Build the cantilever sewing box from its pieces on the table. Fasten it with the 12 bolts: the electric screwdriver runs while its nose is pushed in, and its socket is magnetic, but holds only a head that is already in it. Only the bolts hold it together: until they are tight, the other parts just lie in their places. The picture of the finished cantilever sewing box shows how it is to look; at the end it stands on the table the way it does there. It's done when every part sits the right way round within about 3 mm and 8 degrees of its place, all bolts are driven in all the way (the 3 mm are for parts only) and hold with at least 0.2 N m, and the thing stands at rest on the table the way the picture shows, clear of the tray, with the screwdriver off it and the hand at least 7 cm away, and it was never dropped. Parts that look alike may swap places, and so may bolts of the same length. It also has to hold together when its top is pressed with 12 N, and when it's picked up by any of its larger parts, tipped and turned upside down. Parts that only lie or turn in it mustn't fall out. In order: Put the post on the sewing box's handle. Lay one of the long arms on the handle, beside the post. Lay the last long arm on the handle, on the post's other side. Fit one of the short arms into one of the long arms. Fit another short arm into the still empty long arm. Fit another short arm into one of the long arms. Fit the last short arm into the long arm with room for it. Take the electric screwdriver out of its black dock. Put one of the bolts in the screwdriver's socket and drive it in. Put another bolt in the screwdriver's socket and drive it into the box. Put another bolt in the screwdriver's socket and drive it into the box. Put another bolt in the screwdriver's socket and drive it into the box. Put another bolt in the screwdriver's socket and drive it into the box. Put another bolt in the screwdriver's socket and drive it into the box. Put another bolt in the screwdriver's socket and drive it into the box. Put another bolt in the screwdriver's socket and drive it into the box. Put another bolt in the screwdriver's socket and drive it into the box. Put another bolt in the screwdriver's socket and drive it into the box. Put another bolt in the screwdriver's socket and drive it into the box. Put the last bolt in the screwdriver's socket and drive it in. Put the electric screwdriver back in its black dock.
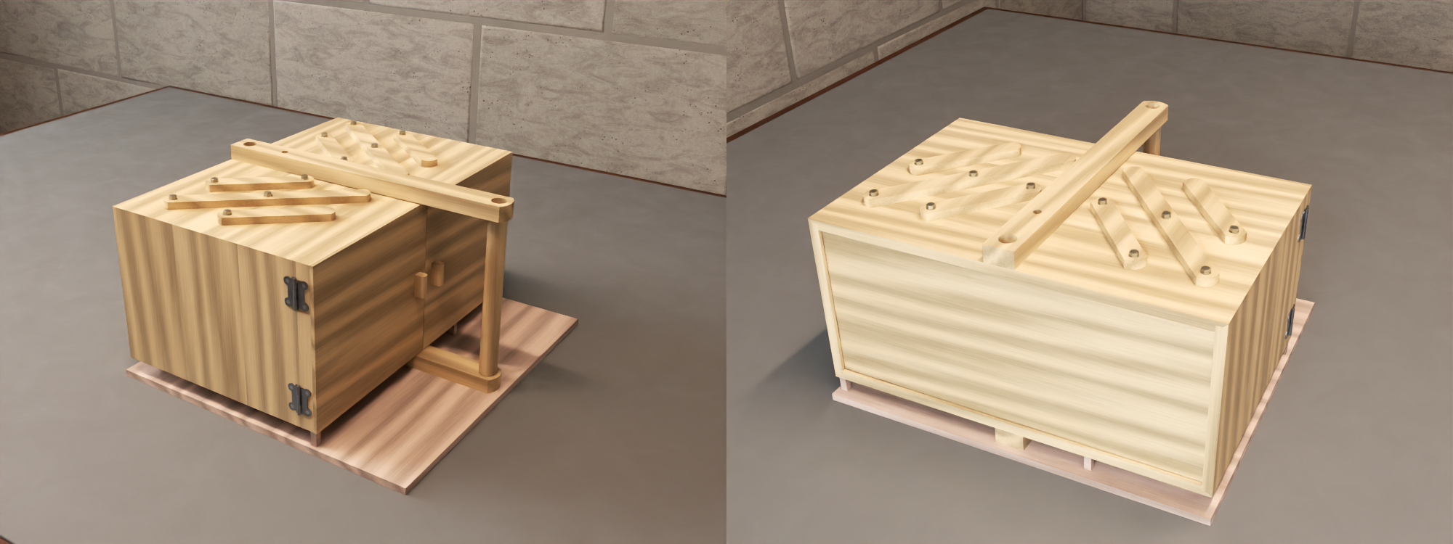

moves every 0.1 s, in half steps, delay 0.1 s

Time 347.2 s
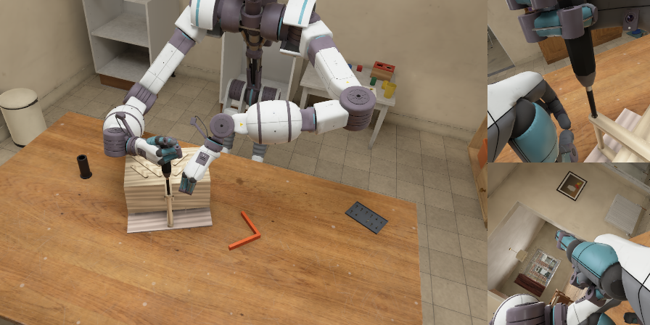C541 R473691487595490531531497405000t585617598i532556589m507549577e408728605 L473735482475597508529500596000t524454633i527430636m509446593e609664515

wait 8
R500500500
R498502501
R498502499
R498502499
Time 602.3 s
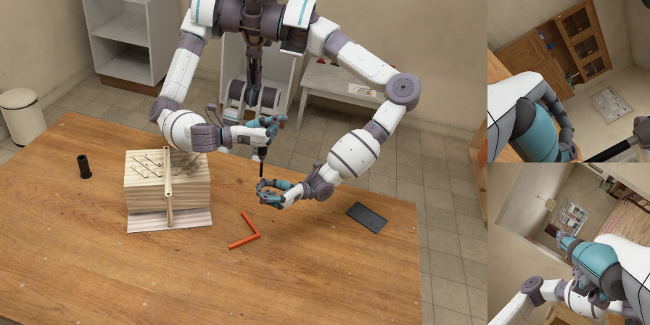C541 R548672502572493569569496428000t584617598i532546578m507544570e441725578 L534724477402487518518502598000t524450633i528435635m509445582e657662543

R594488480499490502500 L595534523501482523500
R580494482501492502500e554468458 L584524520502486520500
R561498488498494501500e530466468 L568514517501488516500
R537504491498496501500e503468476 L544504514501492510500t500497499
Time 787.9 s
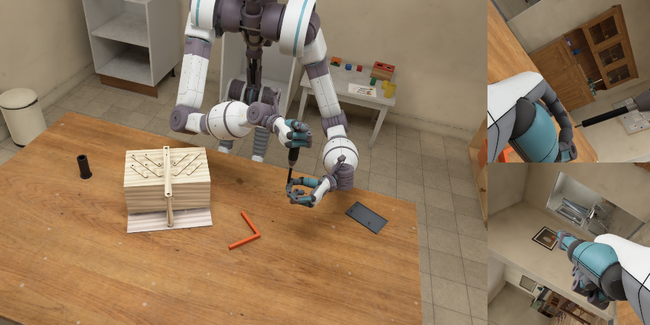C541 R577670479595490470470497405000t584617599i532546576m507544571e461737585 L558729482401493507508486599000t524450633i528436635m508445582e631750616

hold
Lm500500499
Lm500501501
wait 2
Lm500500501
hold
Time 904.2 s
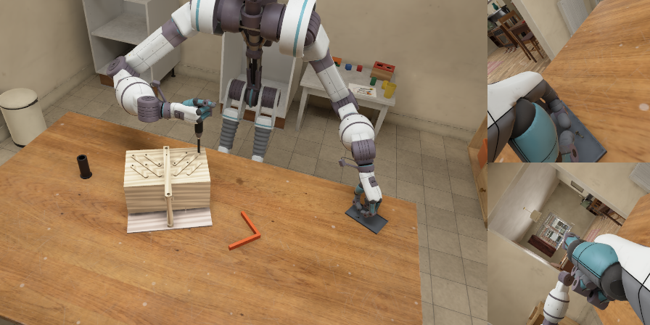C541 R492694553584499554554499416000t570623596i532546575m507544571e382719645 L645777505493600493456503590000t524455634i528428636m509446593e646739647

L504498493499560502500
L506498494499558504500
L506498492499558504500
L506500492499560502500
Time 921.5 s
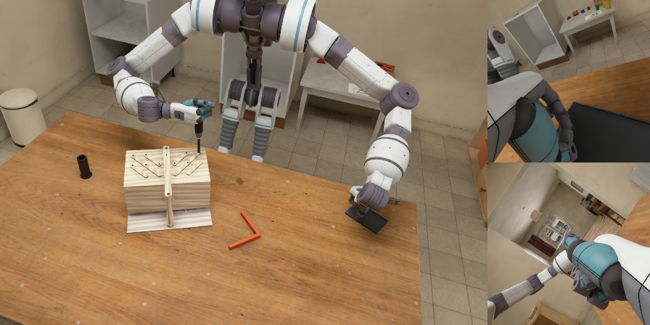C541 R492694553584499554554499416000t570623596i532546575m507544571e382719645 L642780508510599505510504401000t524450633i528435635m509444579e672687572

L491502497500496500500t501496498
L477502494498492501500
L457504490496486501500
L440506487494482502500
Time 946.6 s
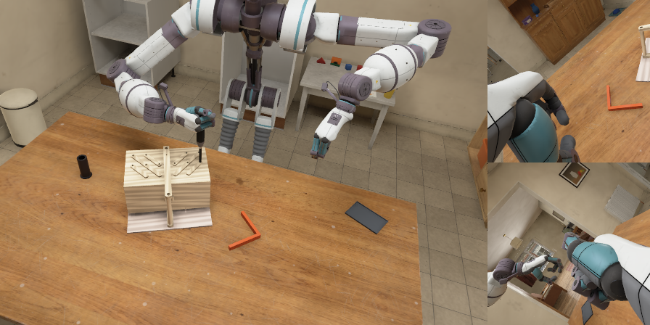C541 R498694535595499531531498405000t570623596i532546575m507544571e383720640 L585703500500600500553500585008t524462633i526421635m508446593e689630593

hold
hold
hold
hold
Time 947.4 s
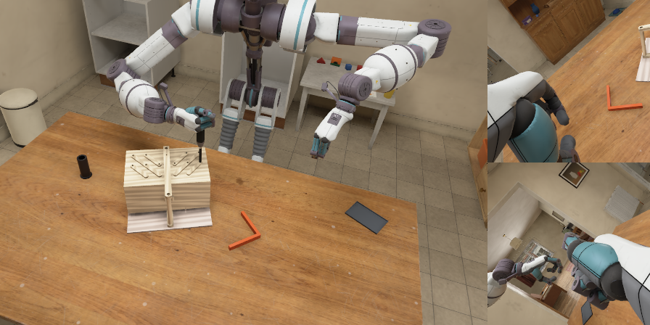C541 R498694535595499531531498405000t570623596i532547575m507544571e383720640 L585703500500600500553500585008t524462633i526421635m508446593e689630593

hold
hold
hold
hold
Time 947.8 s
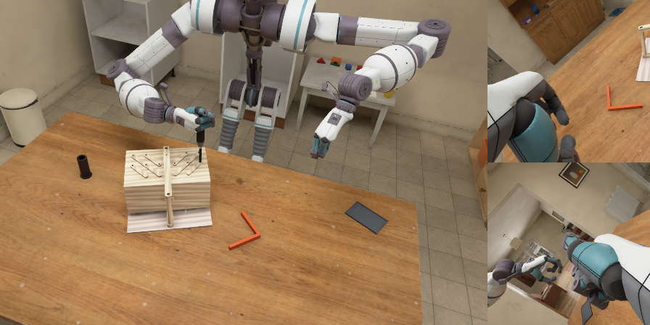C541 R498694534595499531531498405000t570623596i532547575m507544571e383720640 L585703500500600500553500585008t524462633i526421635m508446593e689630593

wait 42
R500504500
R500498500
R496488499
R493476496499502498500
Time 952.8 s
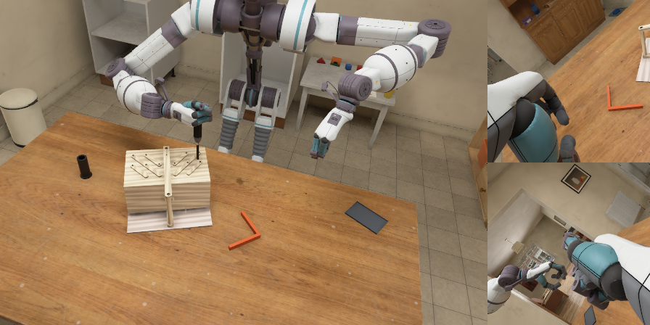C541 R495686533596498528528495404000t570623596i532547575m507544571e382718640 L585703500500600500553500585008t524462633i526421635m508446593e689630593

R426438477480520496500e491494526
R417444482482522495500
R409454488484524495500
R403464498488526495500
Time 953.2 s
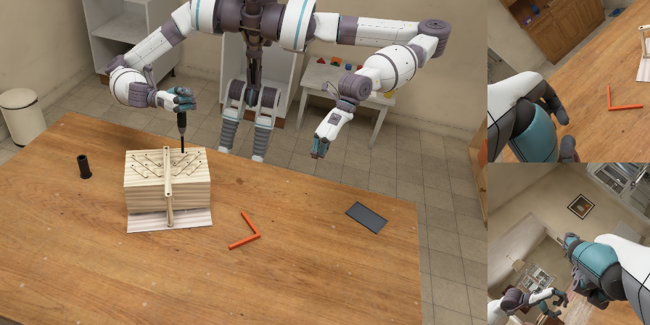C541 R480673528599498514514481403000t570623596i532547575m507544571e380717644 L585702500499600500553500585008t524462633i526421635m508446593e689630593

R398472502490528495500e491496567
R395482507493526496500
R394496508494526495500
R393506512496526495500e506508575
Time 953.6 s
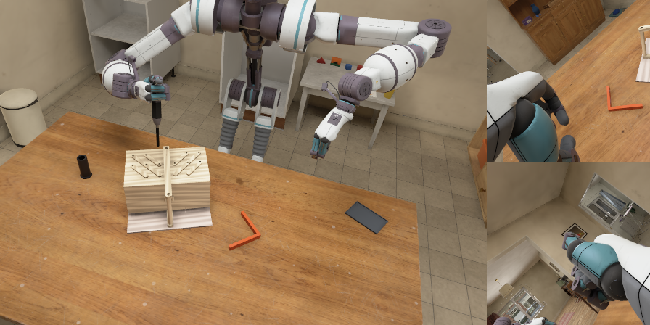C541 R459667527600495495494474404000t570623596i532547575m507544571e378716657 L585703500499600500553500585008t524462633i526421635m508446593e689630593

R395512518497528497500
R397514525499528496500
R400518535501526496500
R401524539503526497500e518500586
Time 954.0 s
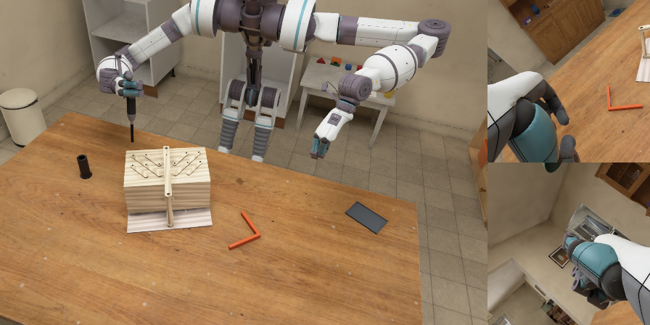C541 R437668529597492476474472407000t570623596i532547575m507544571e380717674 L585703500499600500553500585008t524462633i526421635m508446593e689630593

R404528540505526496500
R408530541505524496500
R413536545505524496500e530500579
R417538551508524498500
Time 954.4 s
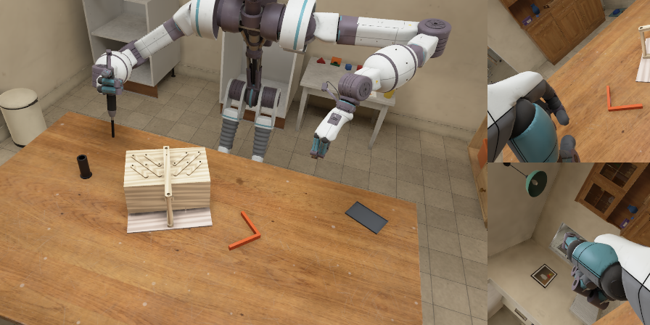C541 R417673537590490458457476413000t570623596i532547575m507544571e385718691 L585703500499600500553500585008t524462633i526421635m508446593e689630593

R419542556508524498500
R423546561508524498500
R426548565510524497500
R431546567511524495500e544488581
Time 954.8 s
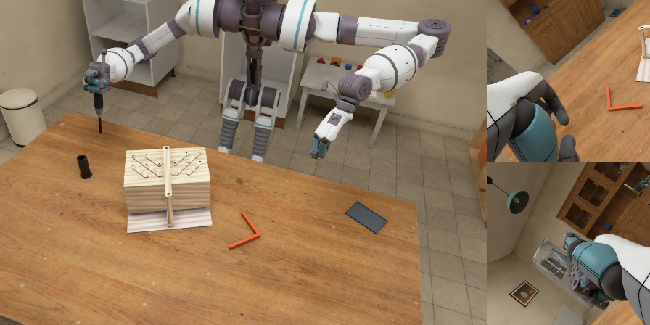C541 R399682547581490442442481421000t570623596i532547575m507544571e393718707 L585703500499600500553500585008t524462633i526421635m508446593e689630593

R434546571511522496500
R437548574511522496500
R441548574511522496500e549484573
R446550577511522496500
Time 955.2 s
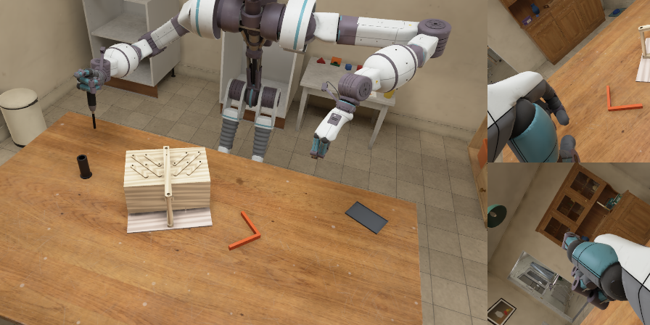C541 R384691561570492429429489431000t570623596i532547575m507544571e403716723 L585703500499600500553500585008t524462633i526421635m508446593e689630593

R451546573511520496500
R455538566510518497500
R465530550508514498500e528476544
R475522535506510498500
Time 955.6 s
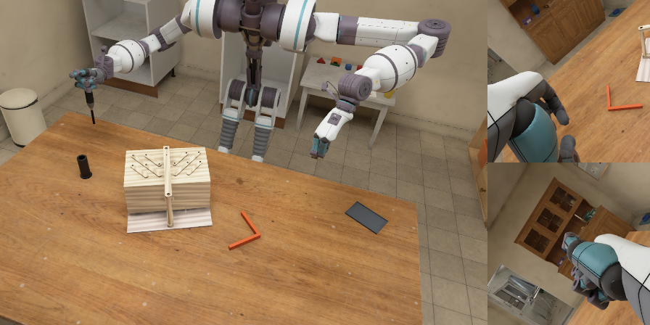C541 R373700575559495419419496441000t570623596i532547575m507544571e414714736 L585703500499600500553500585008t524462633i526421635m508446593e689630593

R487512519504506499500
hold
R500500500
R500498500502500501500
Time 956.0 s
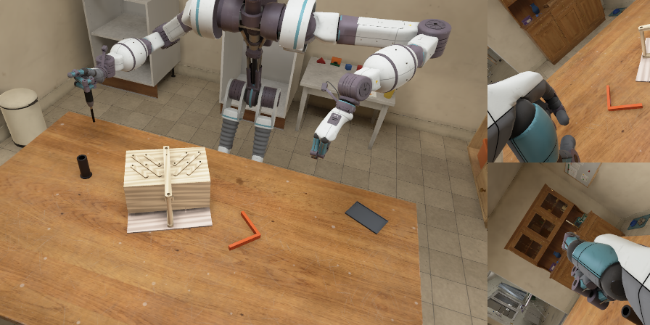C541 R369704580554496416416499446000t570623596i532547575m507544571e417712740 L585703500500600500553500585008t524462633i526421635m508446593e689630593

hold
hold
R502500499502500501500
hold
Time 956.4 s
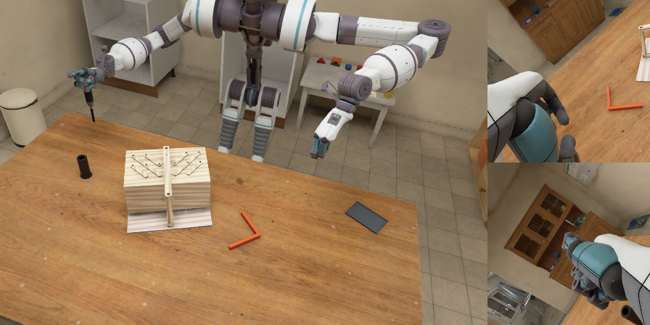C541 R369703580554497416416499446000t570623596i532547575m507544571e416711740 L585703500500600500553500585008t524462633i526421635m508446593e689630593

hold
R500498500
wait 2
R500500494
R500500479
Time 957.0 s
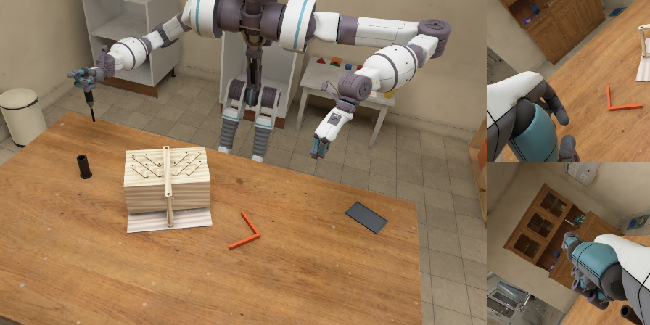C541 R369703580554497416416499446000t570623596i532547575m507544571e416711740 L585703500500600500553500585008t524462633i526421635m508446593e689630593

R502498458
R503496434
R503498415
R502496405
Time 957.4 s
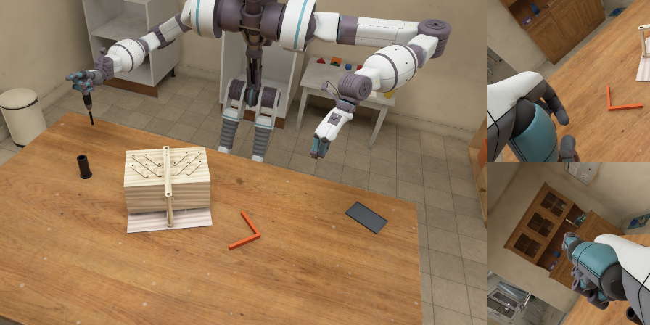C541 R370703572554497416416499446000t570623596i532547575m507544571e410711735 L585703500500600500553500585008t524462633i526421635m508446593e689630593

R503496401
R505498400
R505500400
R504500398
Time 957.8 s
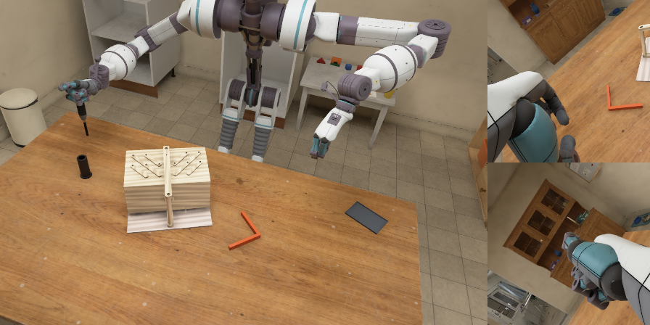C541 R370703552555497417416499445000t570623596i532547575m507544571e396711720 L585703500500600500553500585008t524462633i526421635m508446593e689630592

R502500403
R500502412
R500508433
R500516458
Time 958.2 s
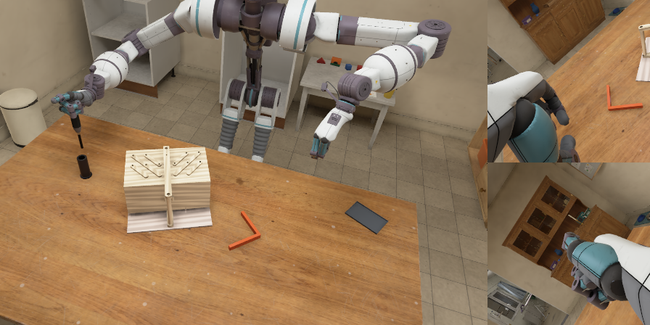C541 R371703532555497416416499445000t570623596i532547575m507544571e384710703 L585703500500600500553500585008t524462633i526421635m508446593e689630592

R499518482
R500514494
R500508500
hold
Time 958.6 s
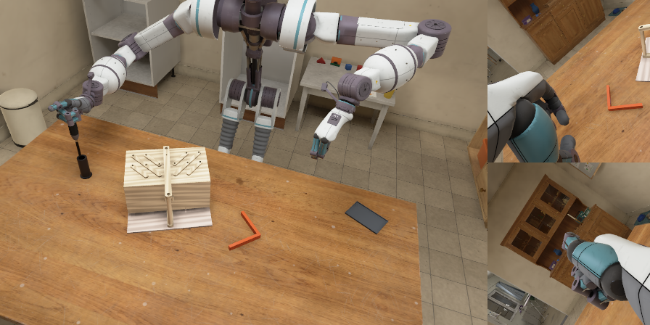C541 R371707526554497416416499446000t570623596i532547575m507544571e383712697 L585703500500600500553500585008t524462633i526421635m508446593e689630592

R500502500
hold
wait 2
R501502502
R502506501
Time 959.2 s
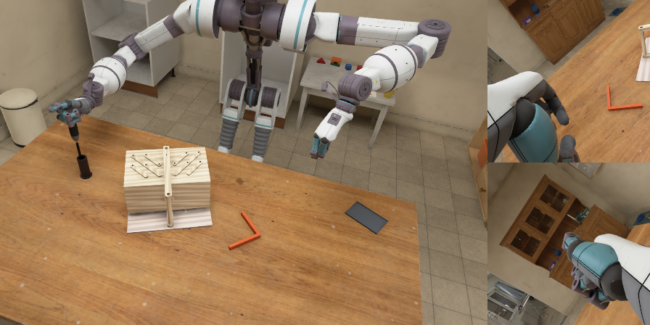C541 R371708526554497416416499446000t570623596i532547575m507544571e384713697 L585703500500600500553500585008t524462633i526421635m508446593e689630593

R502510501
R501510502
R501510502
R500510500
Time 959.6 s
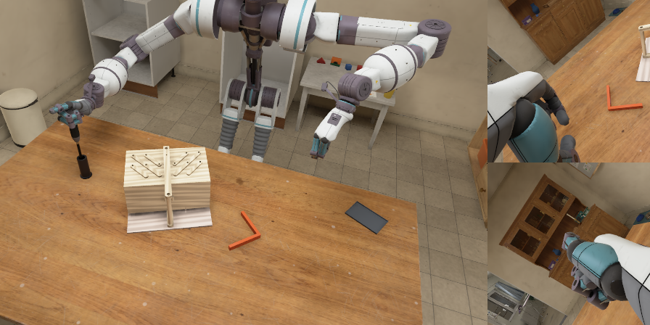C541 R371709526554497416416499446000t570623596i532547575m507544571e385715697 L585703500500600500553500585008t524462633i526421635m508446593e689630593

R500510500
hold
hold
hold
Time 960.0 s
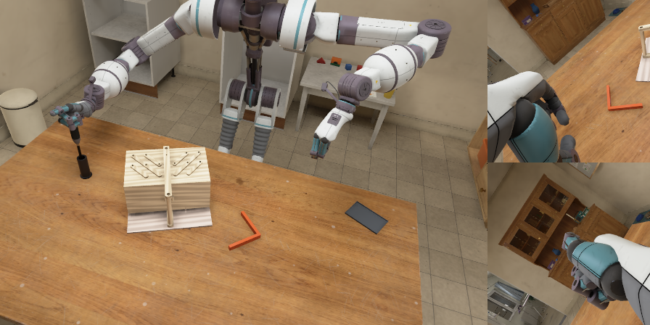C541 R371712526554497416416499446000t570623596i532547575m507544571e387717697 L585703500500600500553500585008t524462633i526421635m508446593e689630593

R502498499
hold
R500502500
R500510500
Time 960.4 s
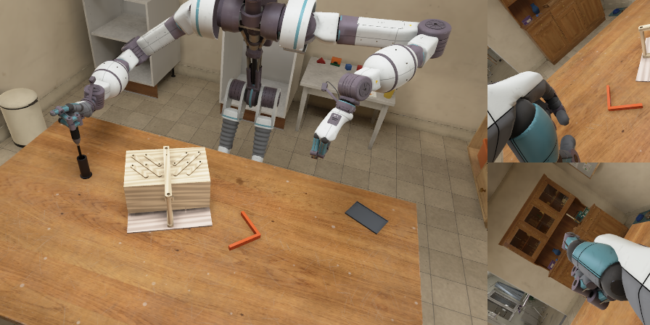C541 R371711526554497416416499446000t570623596i532547575m507544571e387717697 L585703500500600500553500585008t524462633i526421635m508446593e689630593

R500524500e512518498
R500534500e522530495
R501544502e529536493
R500544500e533536492
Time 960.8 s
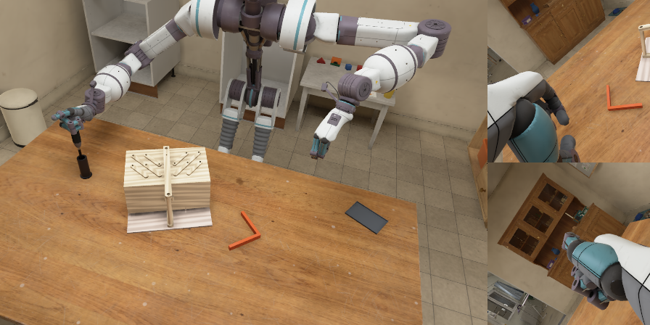C541 R371717526554497416416499446000t570623596i532547575m507544571e390721696 L585703500500600500553500585008t524462633i526421635m508446593e689630593

R500550500e533536490
R500550500
R500542500
R498526501
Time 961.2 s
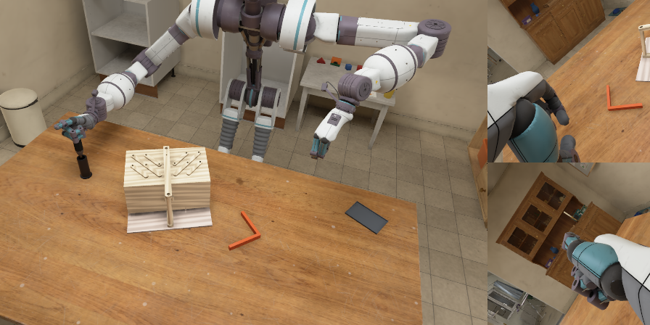C541 R371727526554497416416499446000t570623596i532547575m507544571e398730694 L585703500500600500553500585008t524462633i526421635m508446593e689630593

R501514502e506504498
R501506502
hold
hold
hold
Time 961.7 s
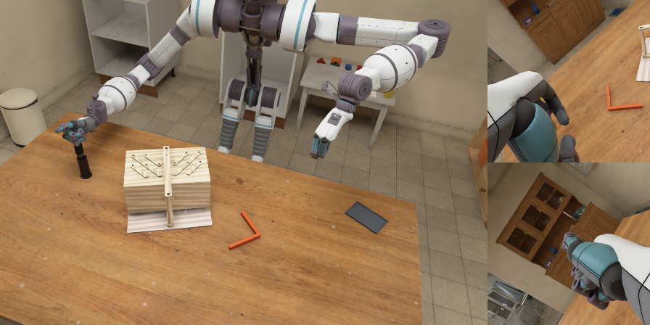C541 R371730526554497416416499446000t570623596i532547575m507544571e402734693 L585703500500600500553500585008t524462633i526421635m508446593e689630593

hold
R500504500
R502508499
R502510499e502502499
R502508501
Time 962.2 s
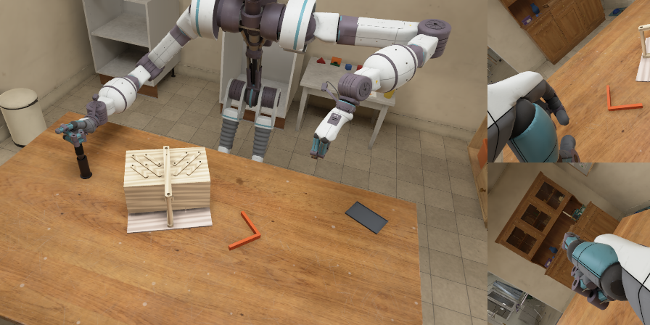C541 R371731526554497416416499446000t570623596i532547575m507544571e403734693 L585703500500600500553500585008t524462633i526421635m508446593e689630593

R501508502
R501508502
R500506500
R500506500
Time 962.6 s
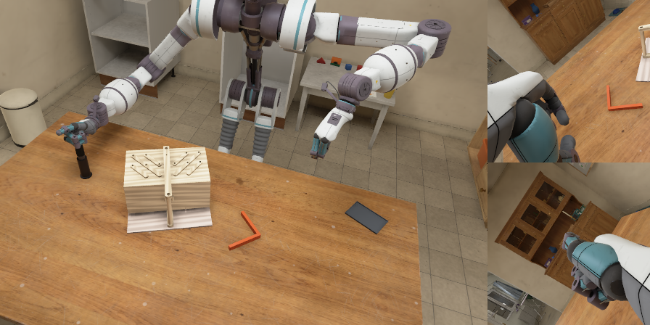C541 R372733526554497416416499446000t570623596i532547575m507544571e404736692 L585703500500600500553500585008t524462633i526421635m508446593e689630593

R500508500
R500498500
R500498500
hold
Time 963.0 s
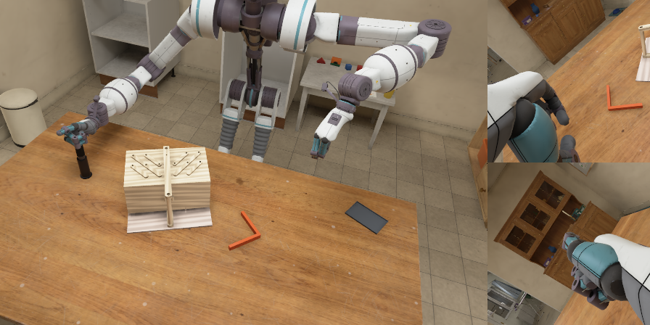C541 R372733526554498416416499446000t570623596i532547575m507544571e404735693 L585703500500600500553500585008t524462633i526421635m508446593e689630593

hold
hold
hold
hold
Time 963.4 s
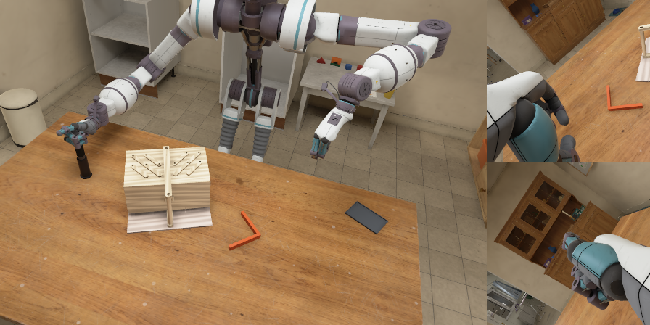C541 R372733526554498416416499446000t570623596i532547575m507544571e404736692 L585703500500600500553500585008t524462633i526421635m508446593e689630593

R500500500500500500500t502500500i500500502m500501502
Rt506498501i499509526m500508531
Rt511496502i500535548m500535557
Rt511495502i501548546m500554558
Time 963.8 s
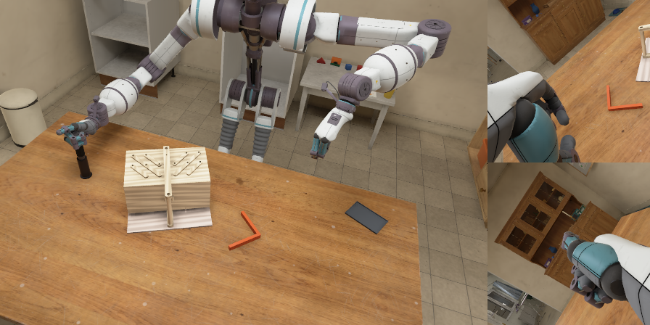C541 R372733526554497416416499446000t574622596i531549590m507546589e404736692 L585703500500600500553500585008t524462633i526421635m508446593e689630593

Ri502545528
Ri501522509m500532511
Ri501511503m500514502
Ri500504501
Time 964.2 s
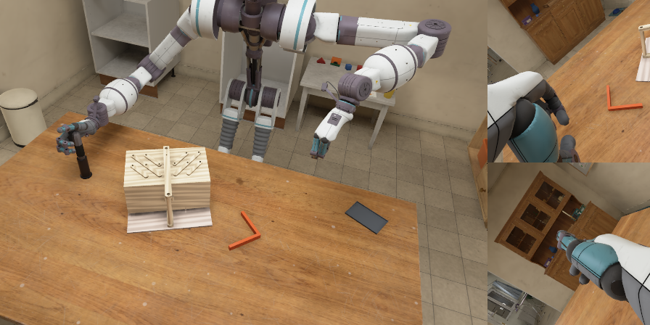C541 R372733526554498416416499446000t583618598i533597629m507600637e404736692 L585703500500600500553500585008t524462633i526421635m508446593e689630593

Ri500503500
hold
R499500502
R499500504
R500500508
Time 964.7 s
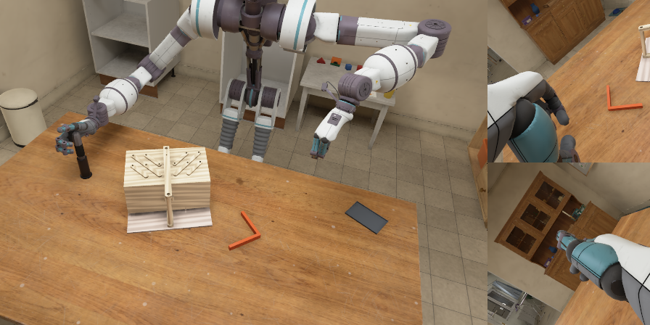C541 R371733527554498416416499446000t583618598i533600630m507604637e404736692 L585703500500600500553500585008t524462633i526421635m508446593e689630593

R501498510
R502496512
R502490514
R502480514
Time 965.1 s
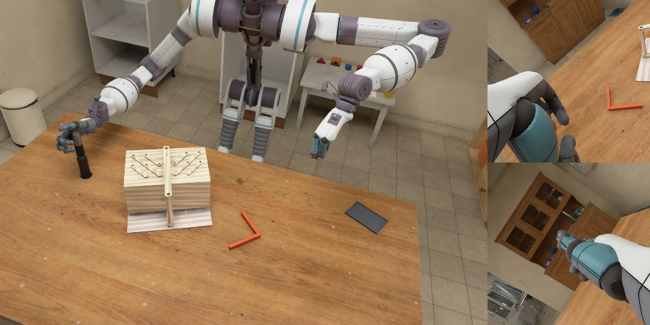C541 R372733529554498416416499446000t583618598i533600630m507604637e405735694 L585703500500600500553500585008t524462633i526421635m508446593e689630593

R501466510
R502452506
R501442502
R500440500
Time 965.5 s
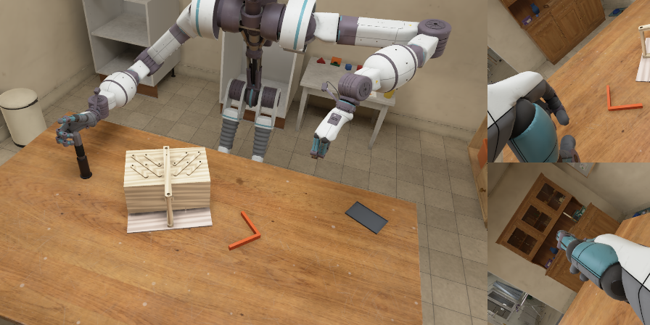C541 R372725531554498416416499446000t583618598i533600630m507604637e400730698 L585703500500600500553500585008t524462633i526421635m508446593e689630593

R499440498
R502450499
R500464500
R500480500
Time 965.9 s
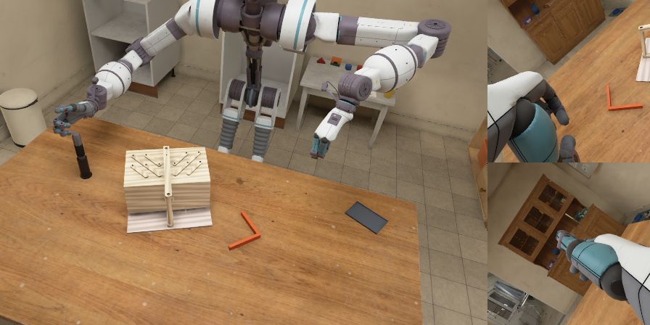C541 R372714531554498416416499446000t583618598i533600630m507605637e391720701 L585703500500600500553500585008t524462633i526421635m508446593e689630593

hold
hold
hold
hold
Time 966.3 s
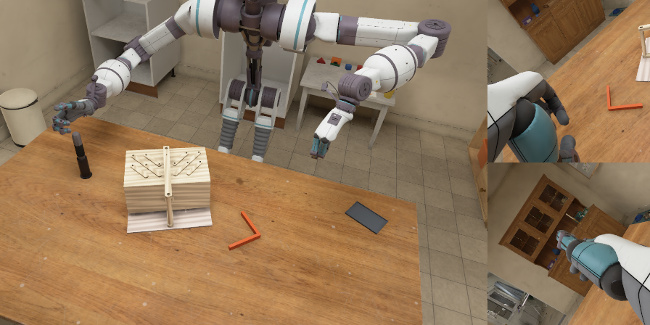C541 R372712531554498416416499446000t583618598i533600630m507605637e389717701 L585703500500600500553500585008t524462633i526421635m508446593e689630593

hold
R500498500
R500494500
R500486500
R502478499500498500500
R508472498500496500500
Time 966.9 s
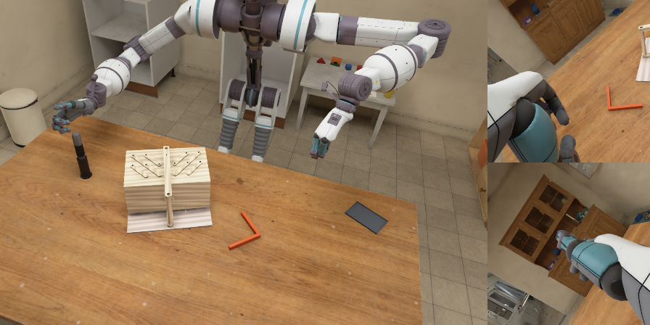C541 R372711531554498416416499446000t583618598i533600630m507605637e388716701 L585703500500600500553500585008t524462633i526421635m508446593e689630593

R519468494500492500500
R533462490500486500500
R548460485500478500500
R560458484502472501500e466464479
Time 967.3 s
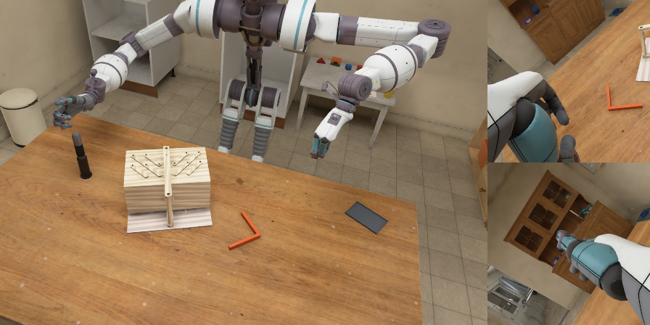C541 R376704530559497419419499441000t583618598i533600630m507605637e383710701 L585703500500600500553500585008t524462633i526421635m508446593e689630593

R570458483502468501500e465462475
R574456483502464501500
R577460485502464499500
R573464484500466500500
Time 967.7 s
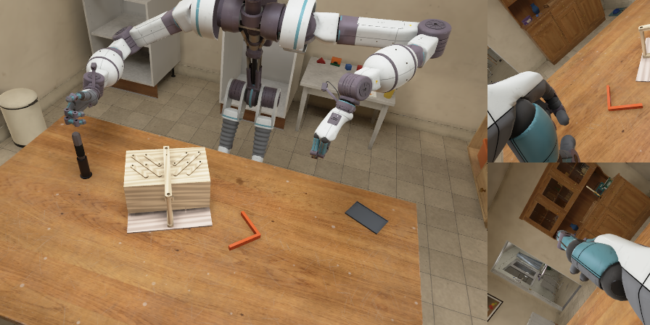C541 R391696527575499434434500425000t583618598i533600630m507605637e376703695 L585703500500600500553500585008t524462633i526421635m508446593e689630593

R562470485500470500500e479486458
R548476487501476502500
R533482490501484502500
R519492494500490500500
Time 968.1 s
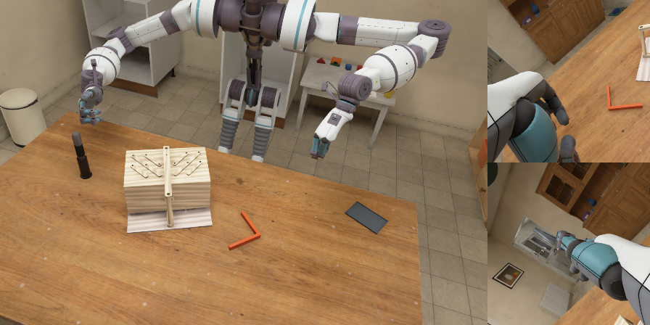C541 R404689524587499451451500413000t583618598i533600630m507605637e372700687 L585703500500600500553500585008t524462633i526421635m508446593e689630593

R508496498
hold
hold
hold
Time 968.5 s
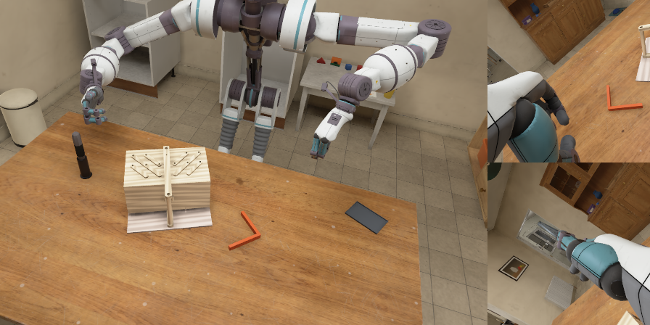C541 R407688524589499455455500411000t583618598i533600630m507605637e371700685 L585703500500600500553500585008t524462633i526421635m508446593e689630593

hold
hold
hold
hold
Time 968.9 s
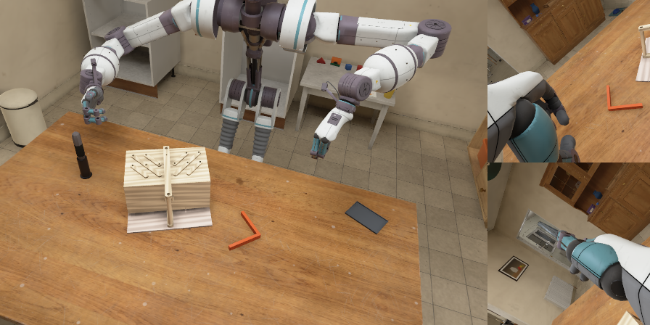C541 R407688524589499455455500411000t583618598i533600630m507605637e371700685 L585703500500600500553500585008t524462633i526421635m508446593e689630593

hold
hold
hold
hold
